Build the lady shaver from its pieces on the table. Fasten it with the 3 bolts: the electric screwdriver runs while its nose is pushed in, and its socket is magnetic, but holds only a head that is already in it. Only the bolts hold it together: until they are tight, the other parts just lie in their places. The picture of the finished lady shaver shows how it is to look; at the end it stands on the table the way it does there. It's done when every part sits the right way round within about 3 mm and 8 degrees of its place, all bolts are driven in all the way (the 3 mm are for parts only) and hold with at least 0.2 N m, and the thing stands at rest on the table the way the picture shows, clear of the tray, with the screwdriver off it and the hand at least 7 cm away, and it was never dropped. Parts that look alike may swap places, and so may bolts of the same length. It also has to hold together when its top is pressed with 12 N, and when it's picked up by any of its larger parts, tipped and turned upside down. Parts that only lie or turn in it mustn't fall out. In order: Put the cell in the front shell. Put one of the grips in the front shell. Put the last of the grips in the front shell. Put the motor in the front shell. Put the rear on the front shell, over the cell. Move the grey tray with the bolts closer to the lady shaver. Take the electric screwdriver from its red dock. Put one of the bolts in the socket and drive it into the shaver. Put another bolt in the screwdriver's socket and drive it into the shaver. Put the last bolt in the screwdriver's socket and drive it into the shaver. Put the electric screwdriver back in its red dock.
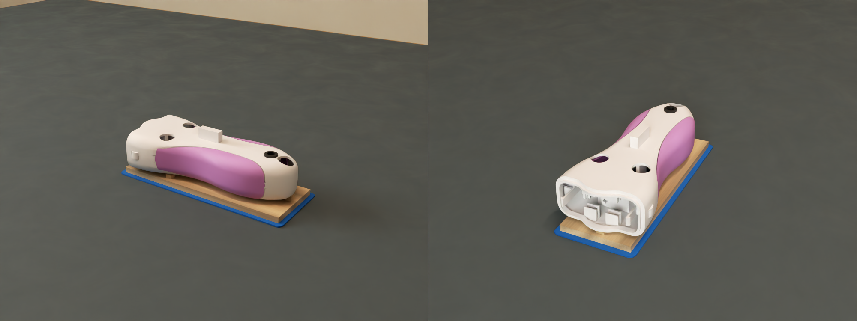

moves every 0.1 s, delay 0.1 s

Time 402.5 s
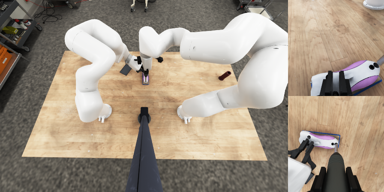C568 R503644358500600501514501401032e578553286 L502679381577556470464500407010e455570323

hold
hold
hold
hold
hold
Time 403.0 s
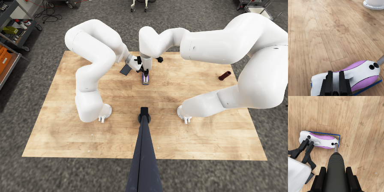C568 R503644358500600501514501401032e578553286 L502679381577556470464500407010e455570323

hold
hold
hold
hold
hold
